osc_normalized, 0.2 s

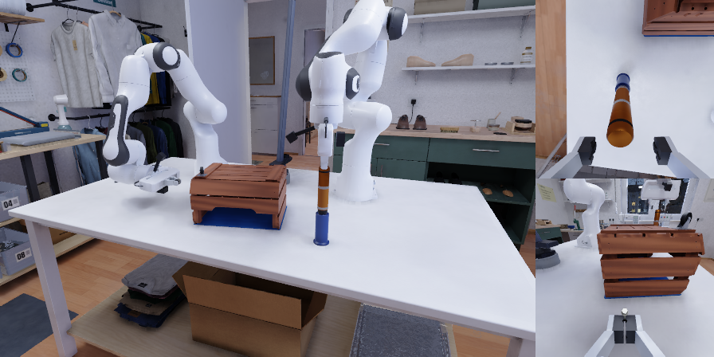R 419 -270 96, -17 98 -11, 98 17 0, 2. L 507 328 252, 0 0 -100, -97 -23 0, 60. Camera 1372 523 468, -88 -38 -29, -39 92 -1

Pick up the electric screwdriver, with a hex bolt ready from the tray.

[-0.001, 0.002, 0.001, 0.000, 0.000, 0.000, 0.92, 0.020, 0.000, -0.101, 0.000, 0.000, 0.000, -0.51]
